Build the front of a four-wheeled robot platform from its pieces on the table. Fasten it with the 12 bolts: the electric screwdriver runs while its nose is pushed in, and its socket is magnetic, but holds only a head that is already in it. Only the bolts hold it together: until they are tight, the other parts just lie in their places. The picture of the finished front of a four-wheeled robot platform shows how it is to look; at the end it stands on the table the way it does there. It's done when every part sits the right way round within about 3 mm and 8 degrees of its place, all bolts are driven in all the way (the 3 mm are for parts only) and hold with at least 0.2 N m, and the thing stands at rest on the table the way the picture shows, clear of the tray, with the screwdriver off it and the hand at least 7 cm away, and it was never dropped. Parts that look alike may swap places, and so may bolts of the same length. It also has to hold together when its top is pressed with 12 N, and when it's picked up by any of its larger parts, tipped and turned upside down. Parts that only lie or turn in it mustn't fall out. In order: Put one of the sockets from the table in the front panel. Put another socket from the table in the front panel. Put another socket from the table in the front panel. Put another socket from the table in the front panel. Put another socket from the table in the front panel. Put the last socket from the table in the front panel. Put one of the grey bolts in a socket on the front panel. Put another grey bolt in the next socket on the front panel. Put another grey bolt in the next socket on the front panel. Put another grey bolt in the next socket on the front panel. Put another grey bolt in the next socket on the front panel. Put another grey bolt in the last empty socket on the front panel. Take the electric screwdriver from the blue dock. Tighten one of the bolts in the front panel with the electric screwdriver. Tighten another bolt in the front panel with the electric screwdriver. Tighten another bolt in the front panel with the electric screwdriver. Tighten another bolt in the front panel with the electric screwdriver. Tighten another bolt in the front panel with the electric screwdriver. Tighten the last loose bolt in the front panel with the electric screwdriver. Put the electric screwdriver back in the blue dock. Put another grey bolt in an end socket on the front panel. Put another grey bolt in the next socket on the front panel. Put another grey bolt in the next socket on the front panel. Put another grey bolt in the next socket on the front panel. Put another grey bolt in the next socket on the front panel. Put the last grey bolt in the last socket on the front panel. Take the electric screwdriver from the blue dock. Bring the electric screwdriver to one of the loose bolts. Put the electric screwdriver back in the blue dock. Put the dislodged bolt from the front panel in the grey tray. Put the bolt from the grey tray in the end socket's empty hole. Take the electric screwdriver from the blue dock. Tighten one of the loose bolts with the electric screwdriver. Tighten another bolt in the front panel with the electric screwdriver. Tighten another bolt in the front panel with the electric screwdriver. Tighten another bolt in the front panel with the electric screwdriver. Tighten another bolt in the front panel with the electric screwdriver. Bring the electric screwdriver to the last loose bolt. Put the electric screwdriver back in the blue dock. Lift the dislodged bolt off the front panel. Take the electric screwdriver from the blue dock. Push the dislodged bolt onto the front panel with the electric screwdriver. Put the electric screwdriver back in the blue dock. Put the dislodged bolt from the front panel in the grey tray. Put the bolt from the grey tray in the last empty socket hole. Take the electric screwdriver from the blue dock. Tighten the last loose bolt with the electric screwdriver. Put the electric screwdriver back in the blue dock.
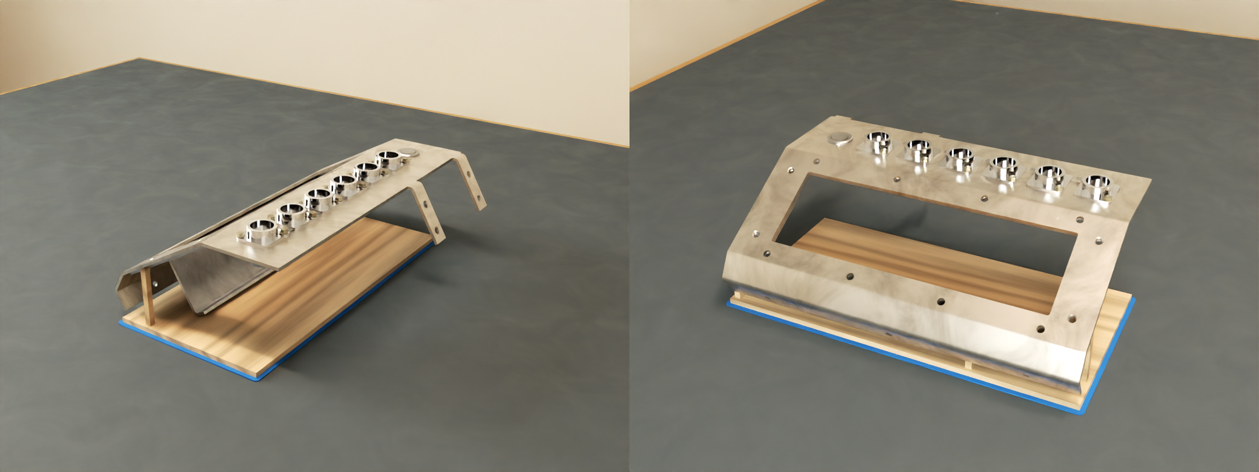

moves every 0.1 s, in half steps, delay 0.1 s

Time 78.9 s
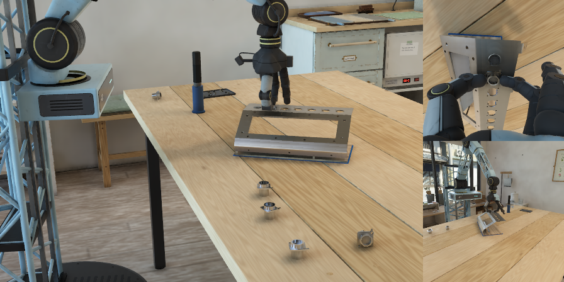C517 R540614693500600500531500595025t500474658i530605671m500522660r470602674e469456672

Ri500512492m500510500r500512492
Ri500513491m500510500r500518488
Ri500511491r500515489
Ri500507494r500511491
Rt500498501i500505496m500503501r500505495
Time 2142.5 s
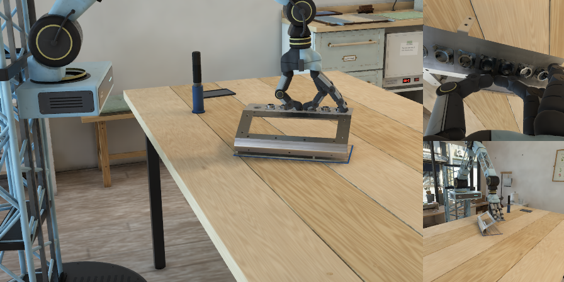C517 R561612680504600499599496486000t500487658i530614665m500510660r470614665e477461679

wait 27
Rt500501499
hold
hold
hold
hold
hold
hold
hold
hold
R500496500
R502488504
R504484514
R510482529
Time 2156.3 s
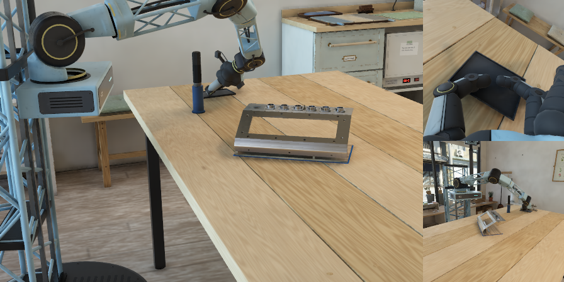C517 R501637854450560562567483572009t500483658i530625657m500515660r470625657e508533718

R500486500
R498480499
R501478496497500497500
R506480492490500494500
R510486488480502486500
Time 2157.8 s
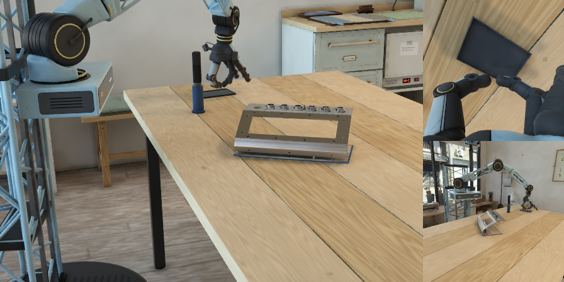C517 R508632846494600506569500573009t500483658i530625657m500515660r470625657e472502752

hold
hold
R500500500
hold
hold
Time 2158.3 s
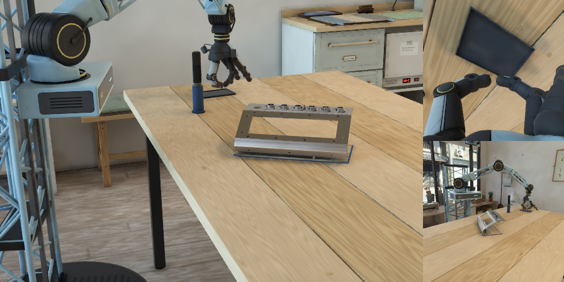C517 R509632846499600500569501573009t500483658i530625657m500515660r470625657e468503755

hold
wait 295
R502492491
R508480475
R516464453
R521452431500502500500
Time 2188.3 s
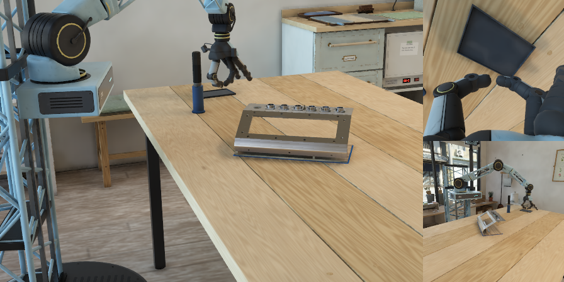C517 R510630843500600500568501573009t500483658i530625657m500515660r470625657e469500754

R524446418500504500500
R528446414500508500500
R526450412499514502500
R525452411499516502500e503442437
R523450410499516502500
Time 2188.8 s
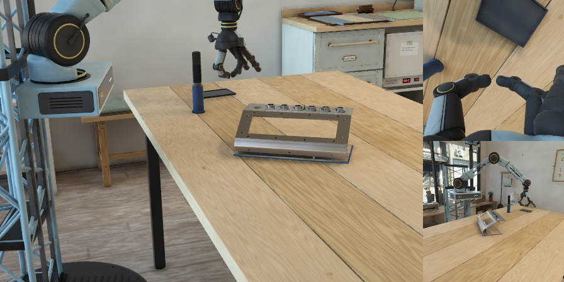C517 R517617823500600500573500569009t500483658i530625657m500515660r470625657e469483739

R525450408499518502500
R526456410497520500500
R526462410497522500500
R529468407499522502500
R531476404499522502500
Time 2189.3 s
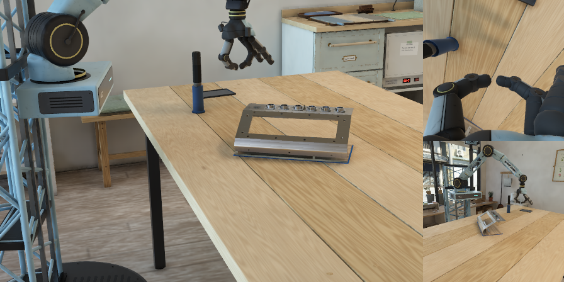C517 R523605798500600500584500555009t500483658i530625657m500515660r470625657e467468722

R531484401499524502500
R531490401499524502500
R532496396499524502500
R532500396499524502500
R531500398500524500500
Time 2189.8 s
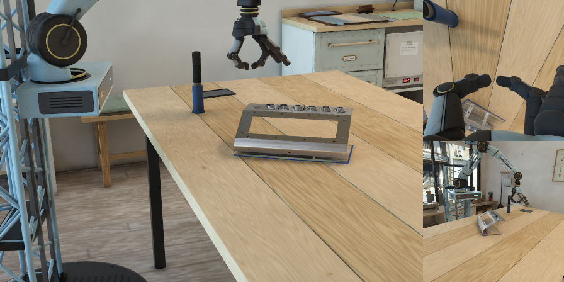C517 R532601771499600500594500535009t500483658i530625657m500515660r470625657e466460709

R528498398500524500500
R527496400500524500500
R528496401497524500500
R527500402497522500500
R527500402500520500500
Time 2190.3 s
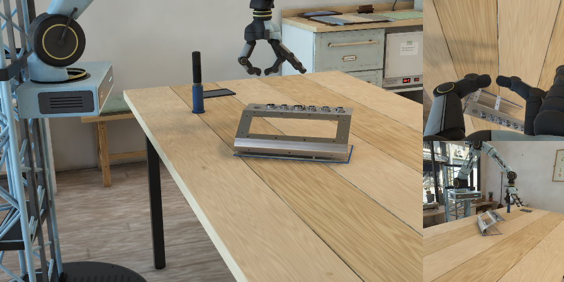C517 R540601744499600500599501513009t500483658i530625657m500515660r470625657e466456697

R529500399500520500500
R531502398500520500500
R532506399500518500500
R531510398500516500500
R529510399497514500500
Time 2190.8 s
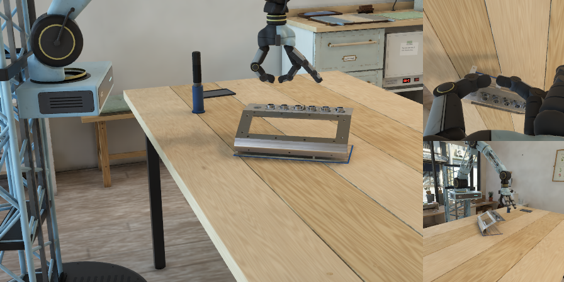C517 R548601717499600501600501494009t500483658i530625657m500515660r470625657e468455687

R528508401497510500500e515506458
R528506404500506500500
R528504401
R527506402
R527508405
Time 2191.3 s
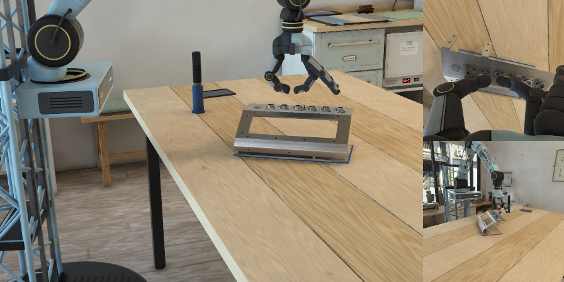C517 R556603691499600500599501486009t500483658i530625657m500515660r470625657e472457675

R524512421
R517516449
R508514475
R502508491
hold
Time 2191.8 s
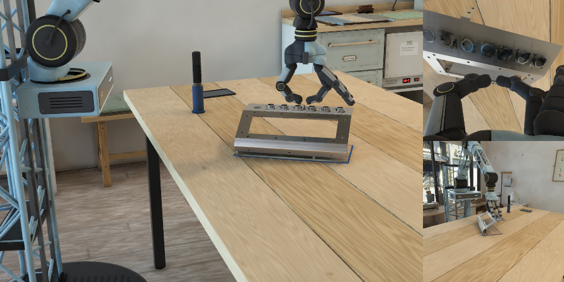C517 R561607673499600501599501486009t500483658i530625657m500515660r470625657e476460667

hold
hold
hold
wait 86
R499494502t500498500m500502500
R495478509t500494500m500505500
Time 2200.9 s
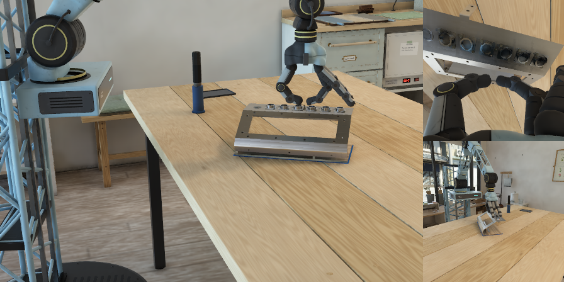C517 R561607673499600500599501486009t500483658i530625657m500515660r470625657e476460667

R489458519500498500500t500491500m500509500
R476444538500486500500t500489500m500511500
R466436553500472500500t500488501m500512500
R459436562500460500500t500488500m500511500
R456436568500452500500m500507500
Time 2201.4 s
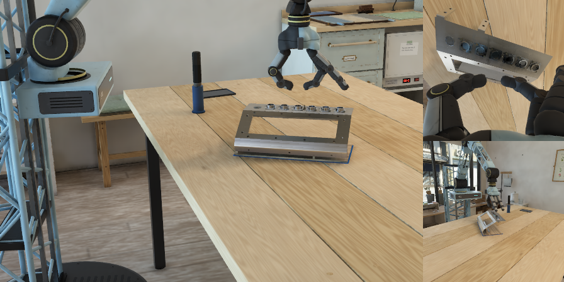C517 R557596681500600500600500497030t500473658i530625657m500526660r470625657e468453669

R455438569499444502500t500495500
R457438571499438502500
R458440572500432503500
R457446573500430503500
R453456575502428501500
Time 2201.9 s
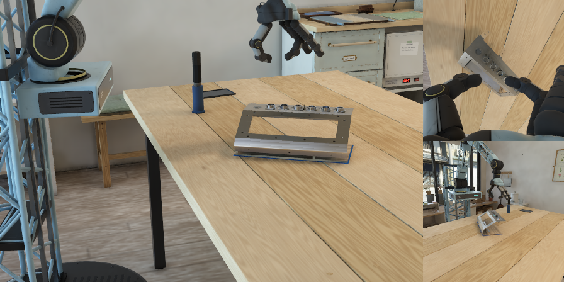C517 R545579699500600499587500549046t500464658i530625657m500533660r470625657e453444671

R449468580502428501500
R448478584499428502500
R448488587499428502500
R448494587502432501500
R447498586502436501500
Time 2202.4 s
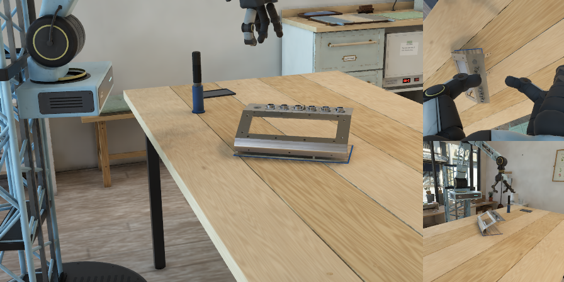C517 R531571721500600499536501593046t500464658i530625657m500533660r470625657e445440674

R447500586502440501500
R447500586502444501500
R447500586502452501500
R445502587500462500500
R446508590500476500500
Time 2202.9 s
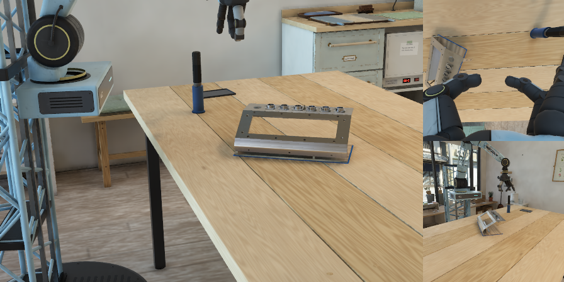C517 R517570744500600499482501598046t500464658i530625657m500533660r470625657e444440678

R447514586
R449518583502498501500
R449522583
R446524583
R445524582
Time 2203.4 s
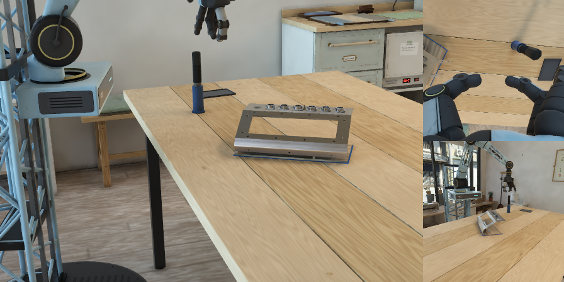C517 R502574767500600499471501596046t500464658i530625657m500533660r470625657e447443688

R446526577
R451524571
R465514554
R480504533
R491502514
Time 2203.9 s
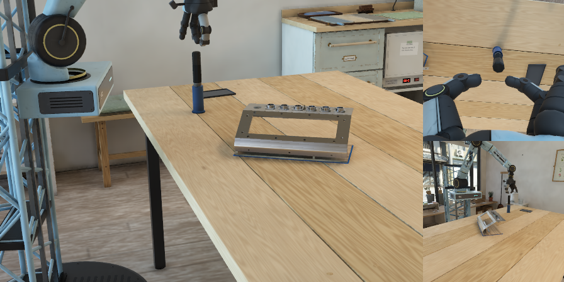C517 R489580787500600499471501596046t500464658i530625657m500533660r470625657e450447699

hold
hold
hold
hold
hold
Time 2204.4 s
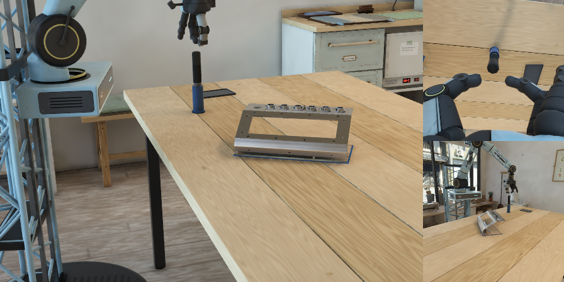C517 R488581789500600499471501596046t500464658i530625657m500533660r470625657e450447700

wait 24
R498500499500496500500
R493508496503482500500
R487522494506468499500
R488540495504468501500
R493556499504478501500
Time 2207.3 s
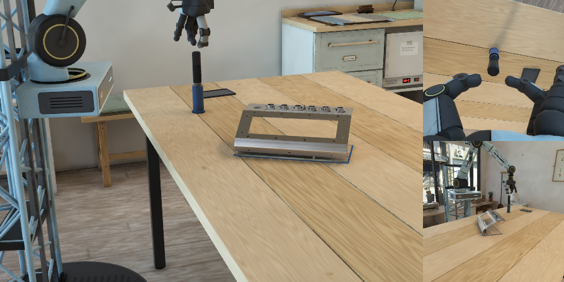C517 R487583788500600501459499591046t500464658i530625657m500533660r470625657e451447699

R497564503503490500500
R499566504
R499566504500500500500
R500566503
R500558500
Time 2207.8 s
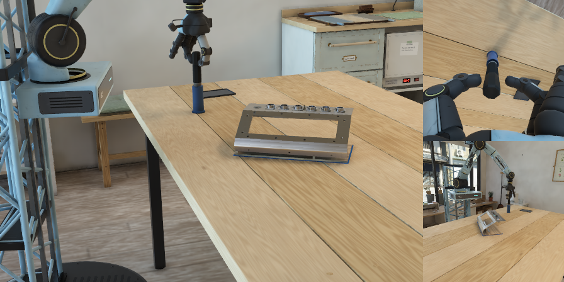C517 R486600789499600503450497586046t500464658i530625657m500533660r470625657e459454705

R499546502
R499532502
R498520499
R498508499
R500502500
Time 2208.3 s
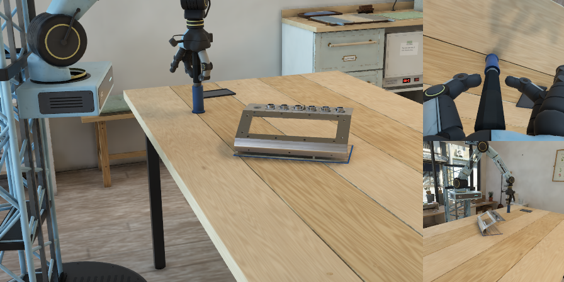C517 R485611789499600503450497587046t500464658i530625657m500533660r470625657e464459710

hold
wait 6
R498504499
R498506499
R500506500
R500506500
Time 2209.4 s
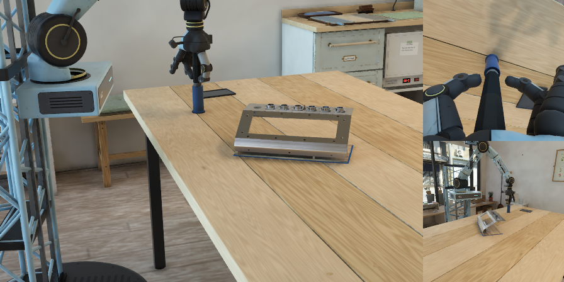C517 R485612789499600503450497587046t500464658i530625657m500533660r470625657e464459710

R498506499
R498506499e507506498
R500506500
R501508498
R500500500
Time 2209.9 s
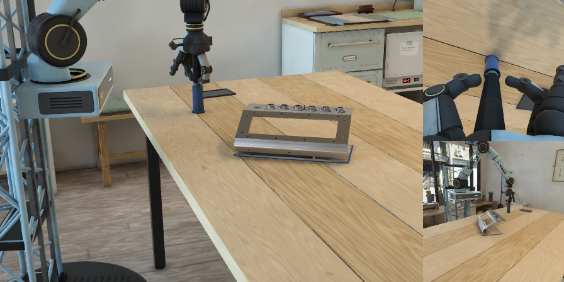C517 R485614789499600503450497587046t500464658i530625657m500533660r470625657e465460710

hold
hold
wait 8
R498502499
Rt500502500m500497500
R500502500t500503500m500495500
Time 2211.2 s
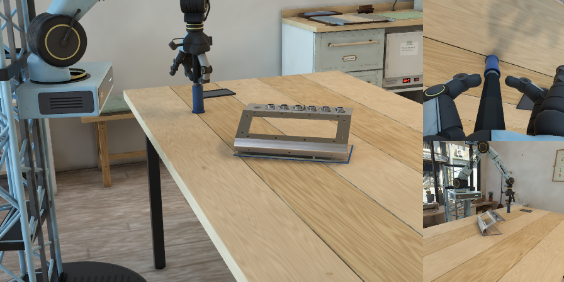C517 R485614789499600503450497587046t500464658i530625657m500533660r470625657e465460710

hold
Rt500504500m500495500
Rt500506500m500495500
Rm500495500
Rm500495500
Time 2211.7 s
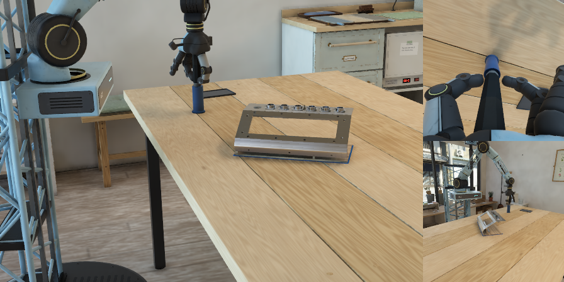C517 R485614789499600503450497587033t500470658i530625657m500526660r470625657e465460710

Rt500503500m500495500
Rt500498500m500495500
Rm500495500
Rm500495500
Rt500505498i500497502m500494497r500497502
Rt500511496i500493506m500487493r500493506
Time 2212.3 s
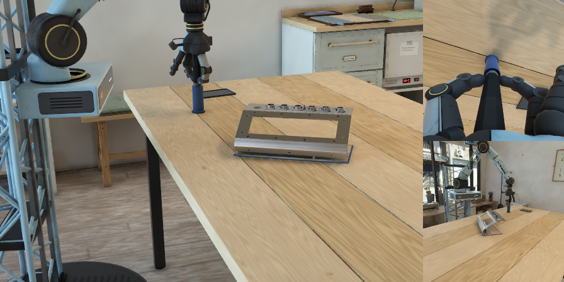C517 R485614789499600503450497587026t500470658i530625657m500520660r470625657e465460710

Rt500514494i500493506m500482489r500493506
Rt500512495i500492506r500492506
R500500500t500513495i500492506m500480490r500492506
Ri500492506r500492506
Ri500492505r500492505
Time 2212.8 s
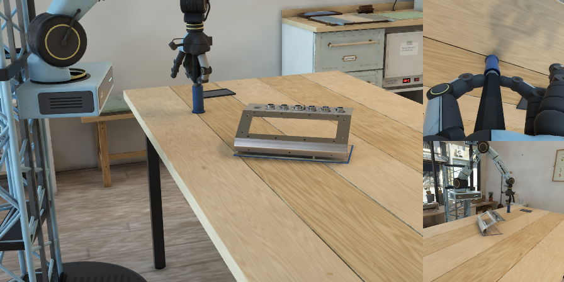C517 R485614789499600503450497587022t500473657i530615665m500518659r470615664e465460710

Ri500492505m500480489r500492505
Rt500513494i500492505r500492505
Ri500492505r500492505
Ri500492504r500492504
Ri500494503r500493504
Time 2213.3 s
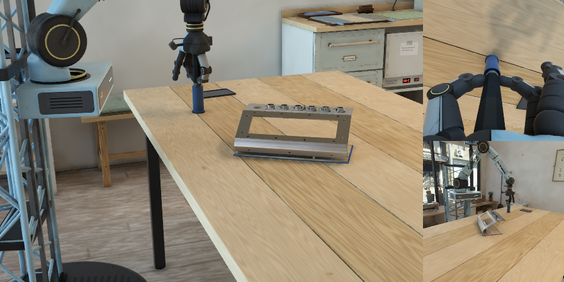C517 R485614789499600503450497587021t500473658i530603672m500518660r470603672e465460710

Ri500495502r500494503
Ri500496502
hold
hold
R500498500
R498490499
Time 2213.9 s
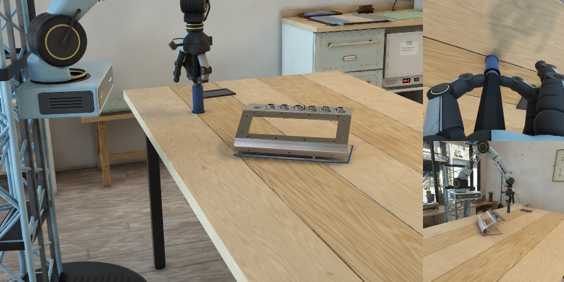C517 R485614789499600503450497587021t500473658i530595676m500518660r470595676e465460710

R500476497
R503456497
R503440497
R500430497
R500422497
